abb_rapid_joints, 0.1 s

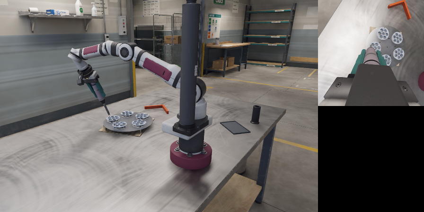R joints -16 58 43 -59 101 53, 544 36 180, 5 -47 -88, -91 -39 15, 33. Camera -425 704 510, 61 -72 -33, -77 -64 -1
MoveAbsJ [-15.8,58.4,43.3,-59.4,101.2,53.4], vmax, fine, tool0;
g_MoveTo 32.5;

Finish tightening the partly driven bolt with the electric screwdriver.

MoveAbsJ [-13.8,53.1,50.3,-53.8,96.2,54.4], vmax, fine, tool0;
g_MoveTo 0.9;
